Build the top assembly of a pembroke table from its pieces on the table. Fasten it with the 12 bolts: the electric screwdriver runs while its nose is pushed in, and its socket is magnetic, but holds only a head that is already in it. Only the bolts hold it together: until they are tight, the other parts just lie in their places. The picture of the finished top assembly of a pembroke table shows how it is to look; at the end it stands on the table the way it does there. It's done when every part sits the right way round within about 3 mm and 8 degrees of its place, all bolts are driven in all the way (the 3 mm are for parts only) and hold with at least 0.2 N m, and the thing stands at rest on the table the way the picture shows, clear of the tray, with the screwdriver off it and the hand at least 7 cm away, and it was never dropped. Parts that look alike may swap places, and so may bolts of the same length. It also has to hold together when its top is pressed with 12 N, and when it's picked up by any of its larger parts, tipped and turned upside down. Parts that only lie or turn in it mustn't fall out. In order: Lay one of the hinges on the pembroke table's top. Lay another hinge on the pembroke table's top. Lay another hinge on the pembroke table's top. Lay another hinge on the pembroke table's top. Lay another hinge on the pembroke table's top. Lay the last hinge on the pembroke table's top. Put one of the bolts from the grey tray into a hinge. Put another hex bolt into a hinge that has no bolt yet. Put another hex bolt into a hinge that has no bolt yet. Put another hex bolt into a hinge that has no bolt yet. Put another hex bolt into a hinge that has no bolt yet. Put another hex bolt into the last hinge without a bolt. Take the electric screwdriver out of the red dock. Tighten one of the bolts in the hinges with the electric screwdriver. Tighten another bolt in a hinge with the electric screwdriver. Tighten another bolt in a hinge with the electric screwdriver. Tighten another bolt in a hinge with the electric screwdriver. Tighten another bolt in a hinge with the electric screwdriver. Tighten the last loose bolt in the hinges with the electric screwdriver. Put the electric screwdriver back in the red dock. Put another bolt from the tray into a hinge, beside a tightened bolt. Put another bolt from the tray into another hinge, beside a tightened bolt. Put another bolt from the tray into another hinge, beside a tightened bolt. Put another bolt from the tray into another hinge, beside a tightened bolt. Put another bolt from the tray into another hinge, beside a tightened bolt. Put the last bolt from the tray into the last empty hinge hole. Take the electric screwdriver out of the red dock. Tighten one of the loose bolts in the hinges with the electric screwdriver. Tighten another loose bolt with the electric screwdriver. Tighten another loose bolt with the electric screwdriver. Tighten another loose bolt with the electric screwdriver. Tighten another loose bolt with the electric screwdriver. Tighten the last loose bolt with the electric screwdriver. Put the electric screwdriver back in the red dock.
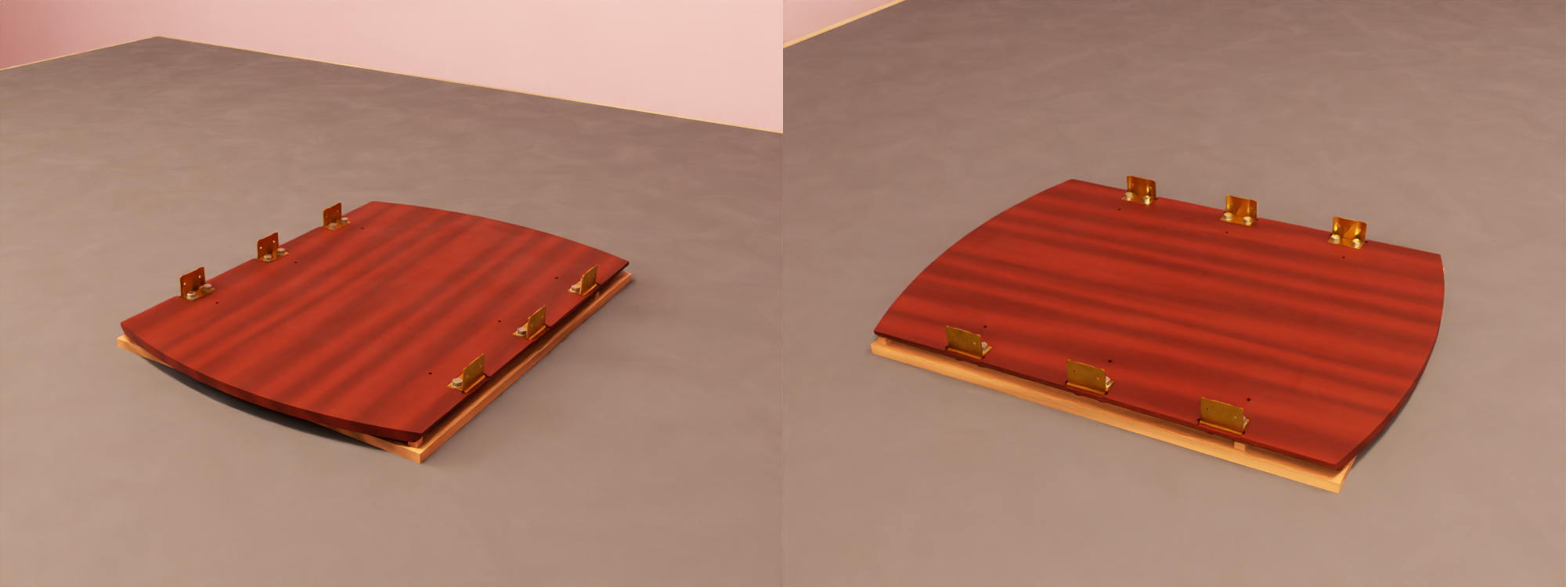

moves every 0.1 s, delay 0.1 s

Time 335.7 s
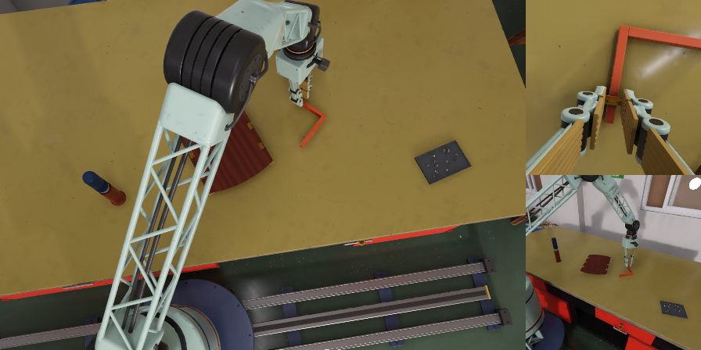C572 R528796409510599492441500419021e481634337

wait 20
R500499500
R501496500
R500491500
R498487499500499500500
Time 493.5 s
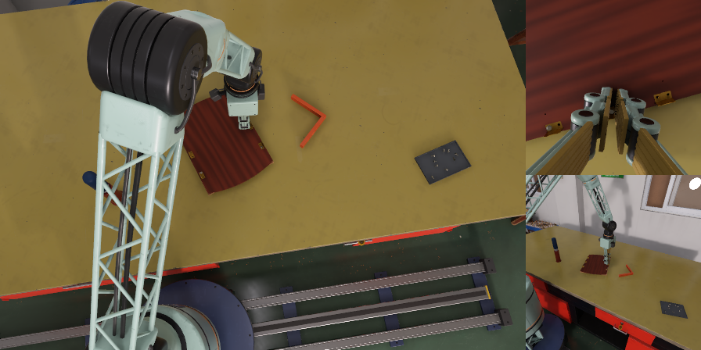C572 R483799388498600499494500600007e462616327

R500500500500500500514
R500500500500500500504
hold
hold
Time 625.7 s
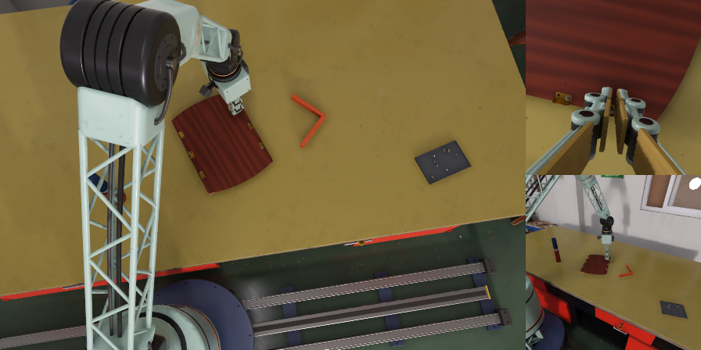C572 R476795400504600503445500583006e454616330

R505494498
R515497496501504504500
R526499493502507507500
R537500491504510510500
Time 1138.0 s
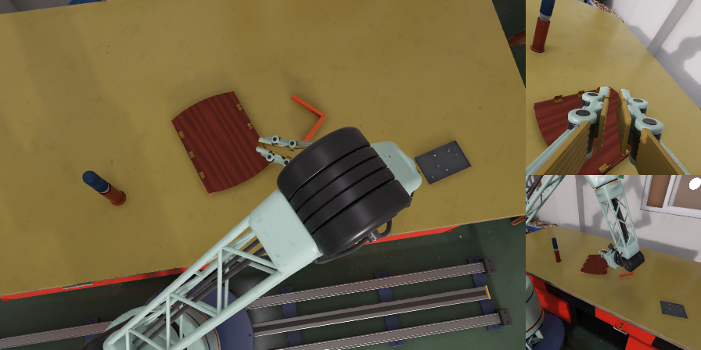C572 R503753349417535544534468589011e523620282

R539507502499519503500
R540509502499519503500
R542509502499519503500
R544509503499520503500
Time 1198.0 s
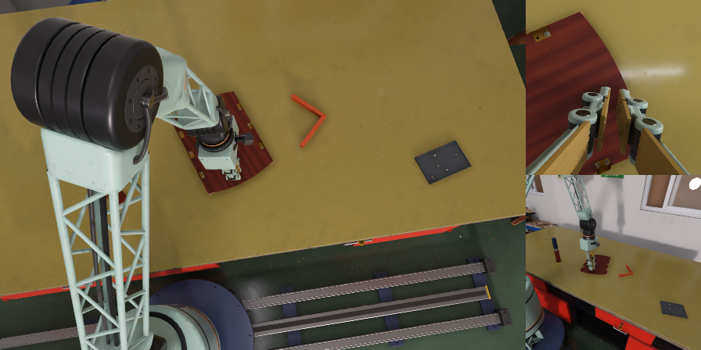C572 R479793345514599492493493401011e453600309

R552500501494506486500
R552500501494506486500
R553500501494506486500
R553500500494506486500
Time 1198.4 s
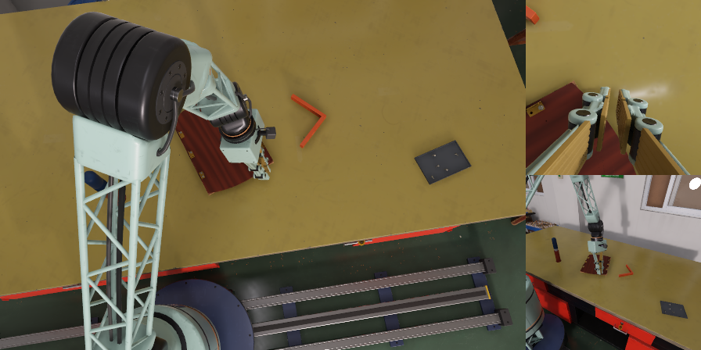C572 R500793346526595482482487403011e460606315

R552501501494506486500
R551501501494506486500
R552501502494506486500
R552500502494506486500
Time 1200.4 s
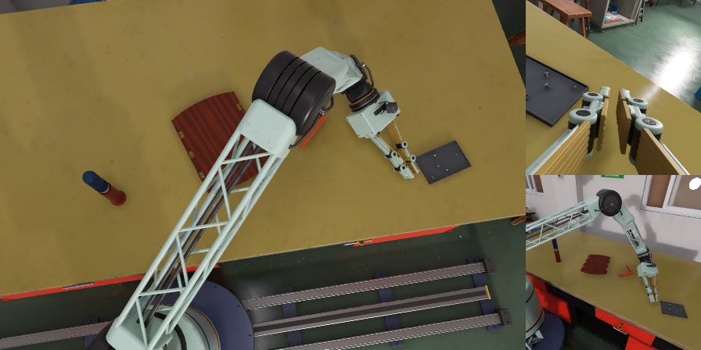C572 R612796347557539428426487435011e517679344

R538505501495502489500
R526507501496500492500
R515510501497498494500
R506507500
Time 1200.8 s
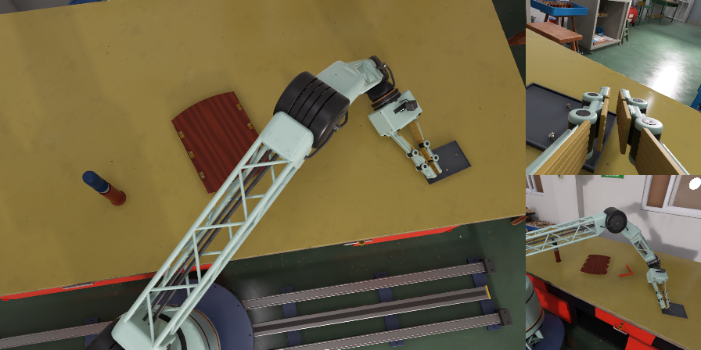C572 R625798347556529422421491440011e524694345

R501506500
hold
R500501501
hold
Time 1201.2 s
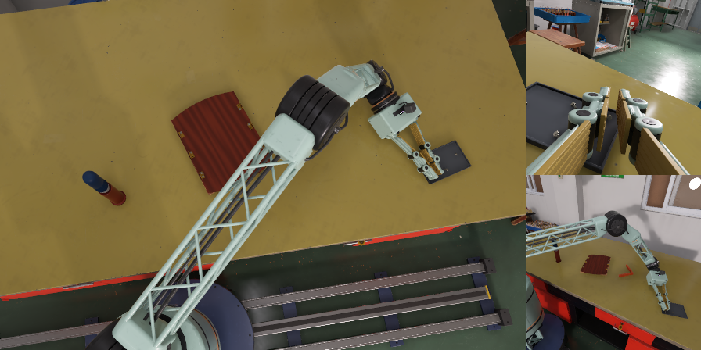C572 R626800347558527423422493438011e523695345

hold
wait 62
R500502500
R500503500
R500504500
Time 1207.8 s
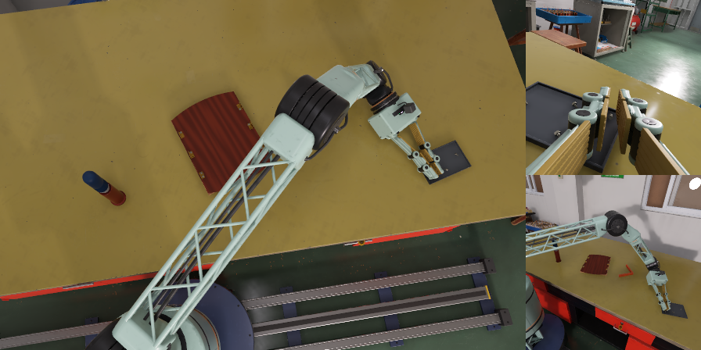C572 R626800347558527423422493438011e523695345

R499504500
R499505500
R500504500500500500489
hold
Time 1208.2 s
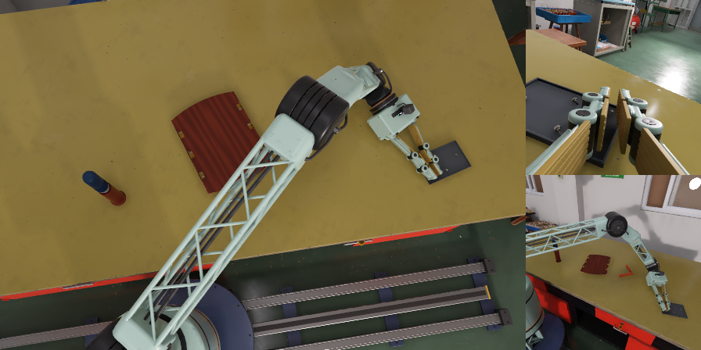C572 R626802347558527423422493438011e524697346

hold
hold
hold
hold
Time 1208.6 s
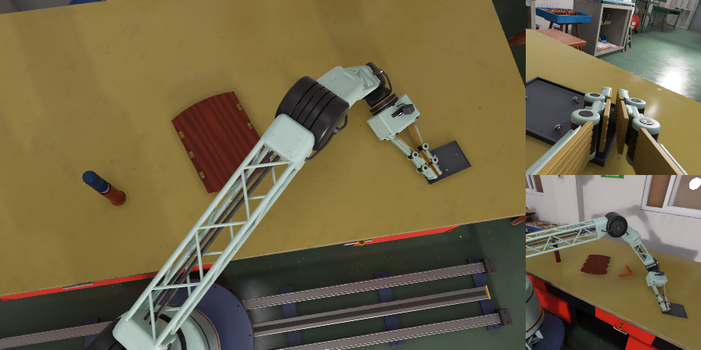C572 R626802347558527423422493438006e524697346

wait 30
R500499500
R500496499
R498492499
R496489500501500501500
R486490502502499503500
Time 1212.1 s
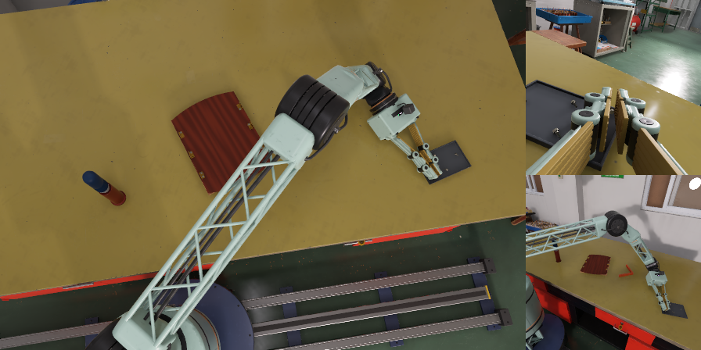C572 R626800347559527424422493438006e523695346

R473494502503497506500
R459497503504496508500
R450497503505496510500
R447496503505496512500
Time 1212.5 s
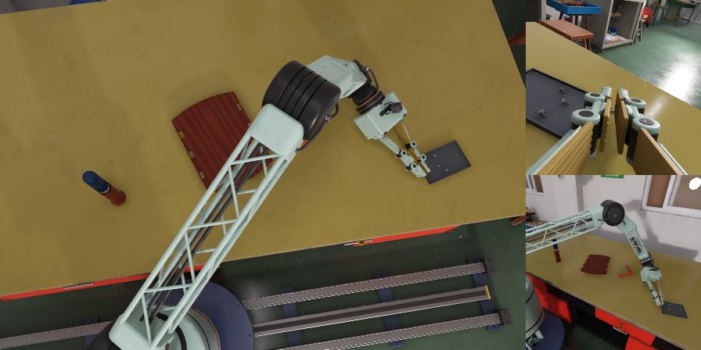C572 R613798348562534429427490432006e517682346

R447495503506497513500
R447496503506497513500
R446496504506497513500
R445497505506497513500
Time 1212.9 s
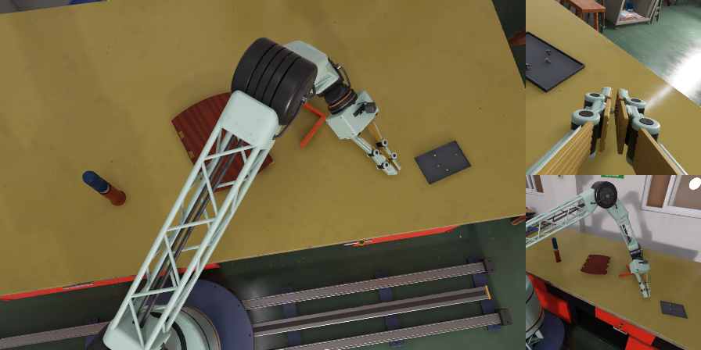C572 R591796349562547438436485425006e503662345

R444497506506497513500
R445498505506496513500
R446498504505496513500
R447499504505496513500
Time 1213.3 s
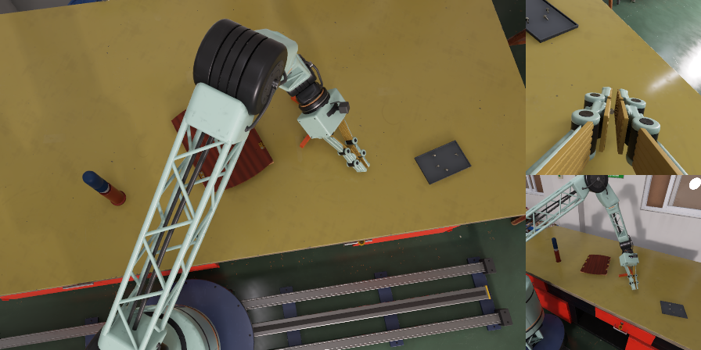C572 R568795351559561447445482418006e490645341

R447498505506496513500
R447497505506496513500
R448497504506496513500
R448498504505495513500
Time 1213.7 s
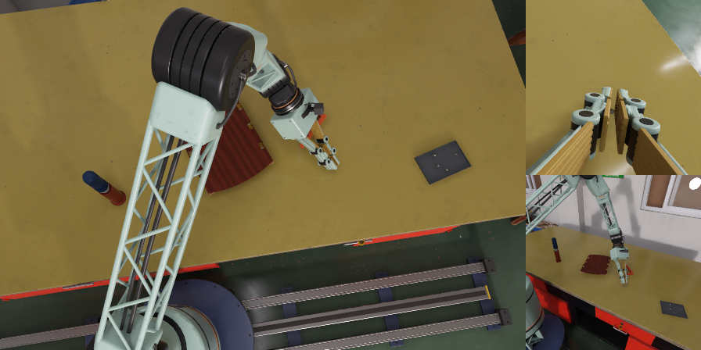C572 R546794353554573457456481412006e477632336

R448498503505495514500
R447496504505495514500
R448495505505495513500
R447496506506495513500
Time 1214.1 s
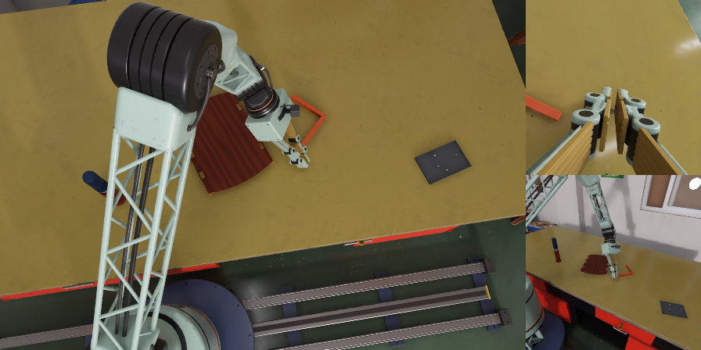C572 R524793355545583467467482407006e467620330

R447498505506495513500
R447499505505495514500
R447500506505495514500
R447500507505495514500
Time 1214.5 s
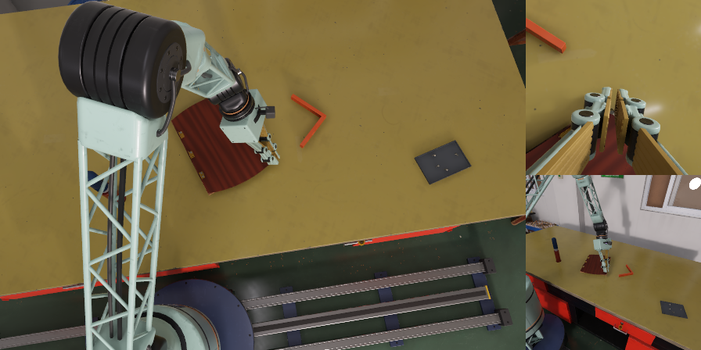C572 R501792357535591478478485404006e457612323

R448500507506494514500
R447500506506494514500
R446500506506494514500
R445500505505494514500
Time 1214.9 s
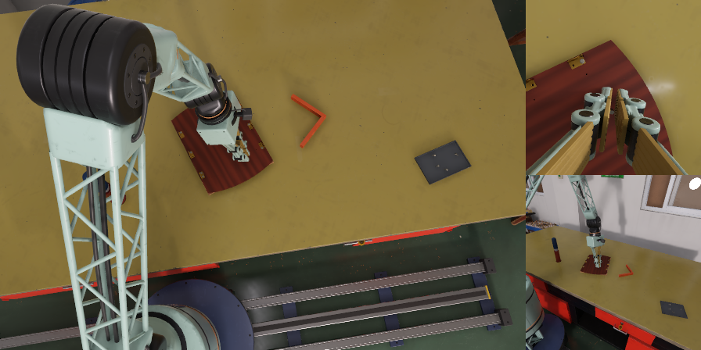C572 R479792359522597487489490401006e449606318

R446501505505494514500
R449500505505494513500
R453500505505495512500
R464501504504496511500
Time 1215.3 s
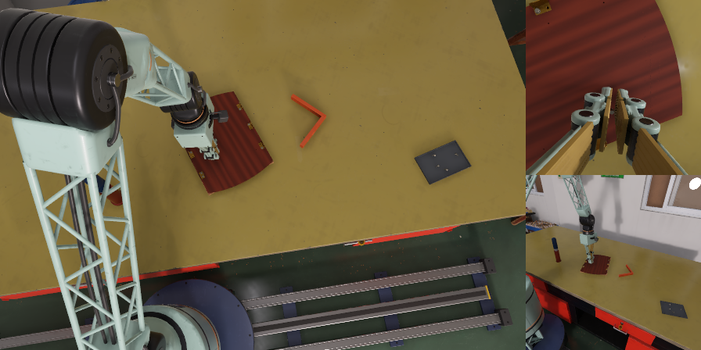C572 R457792361509600496499496400006e442602314

R476504504503497508500
R487508503
R493512502
R497510501500500502500
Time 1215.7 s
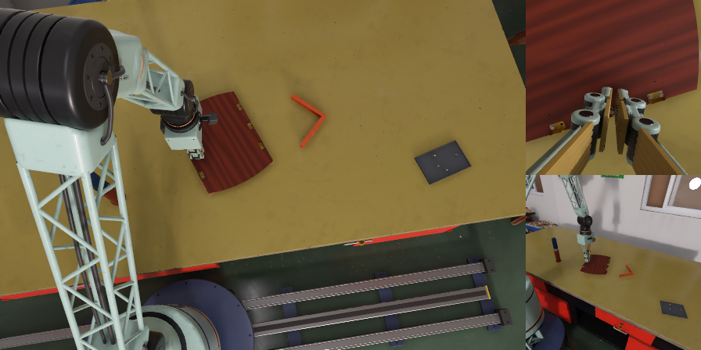C572 R448794362501600499502499400006e439602314

R498506501
R499502500
hold
R500500500
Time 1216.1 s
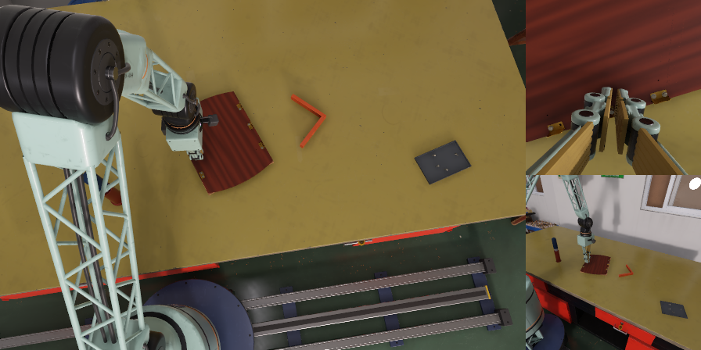C572 R447797362500600499503499400006e440604317

hold
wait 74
R499502500
R498504501
hold
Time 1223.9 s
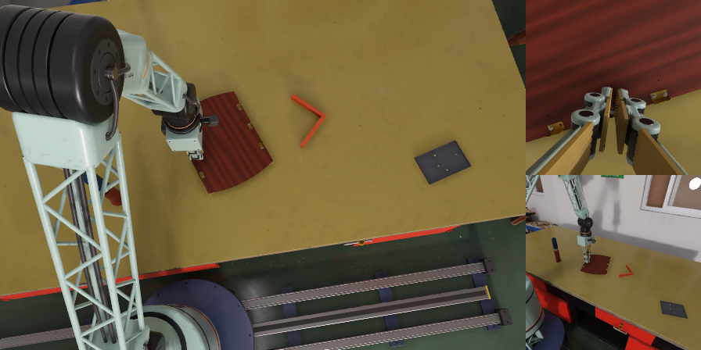C572 R447797362500600499503499400006e440604317

R499501500
hold
hold
hold
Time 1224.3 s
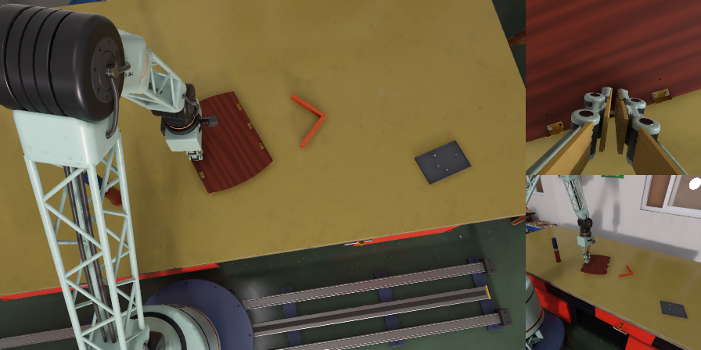C572 R447798362500600499503499400006e440604318

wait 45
R500500500500500499500
R500501500
hold
R500502500
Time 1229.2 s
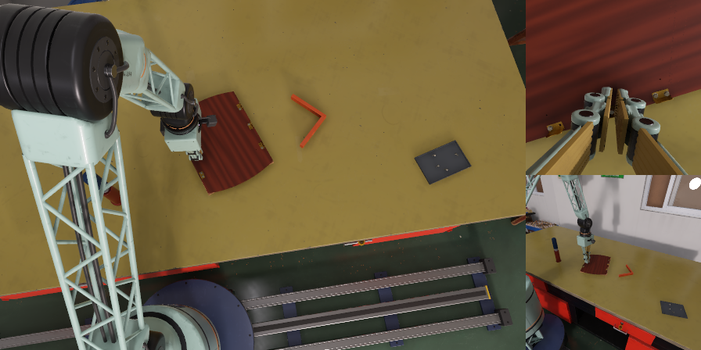C572 R447798362501600499502499400006e439604318

hold
hold
hold
hold
hold
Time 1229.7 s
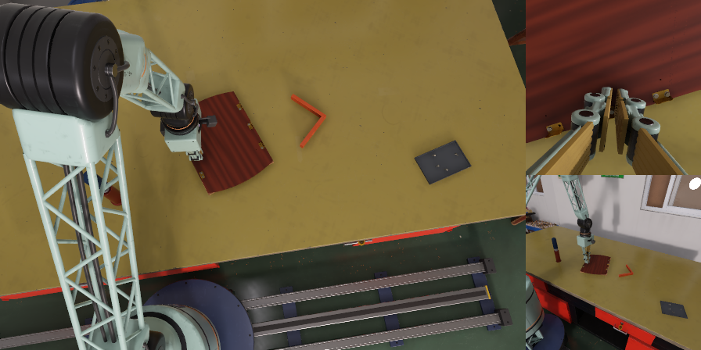C572 R447798362501600499503499400006e439605319

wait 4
R500501500
R500502500
R500503500
hold
R500502500
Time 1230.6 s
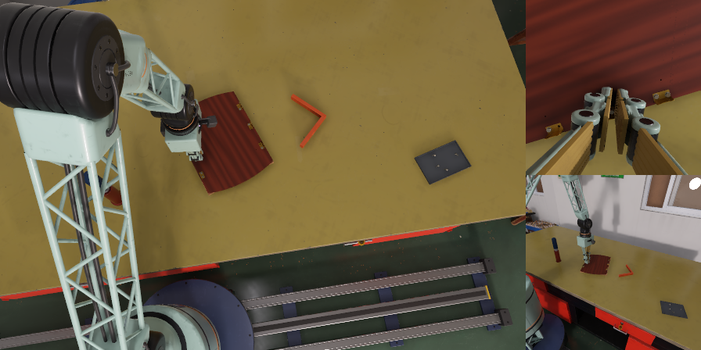C572 R447799362501600499502499400006e439605319

hold
hold
hold
hold
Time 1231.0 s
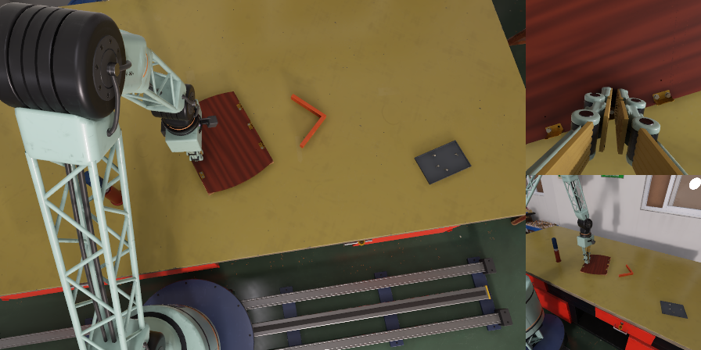C572 R447799362501600499503499400006e440605319

hold
hold
hold
hold
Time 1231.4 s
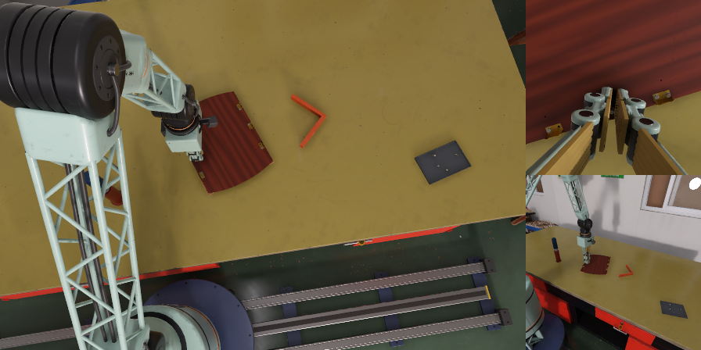C572 R447799362500600499503499400006e440605319

hold
hold
hold
hold
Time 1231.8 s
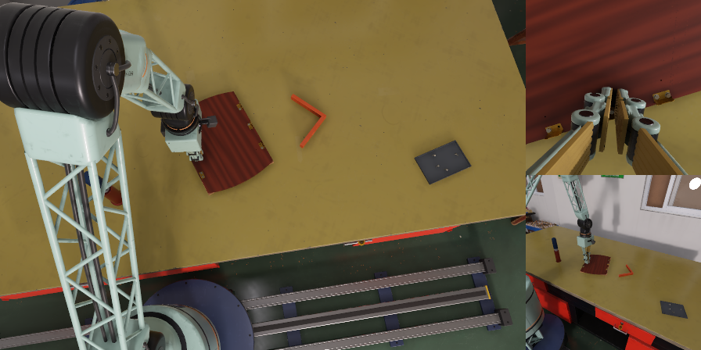C572 R447799362501600499503499400006e440605319

hold
hold
hold
hold
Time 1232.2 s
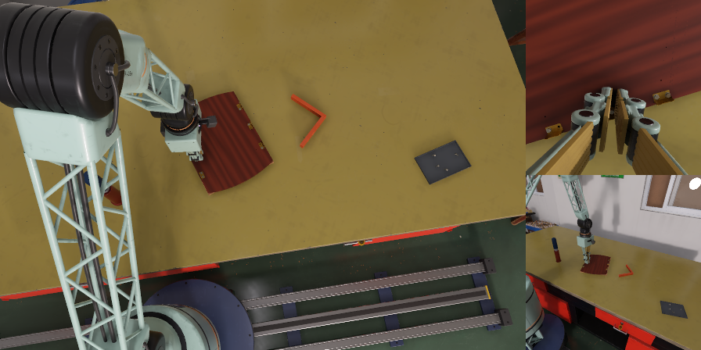C572 R447799362501600499503499400006e439605319

hold
hold
hold
hold
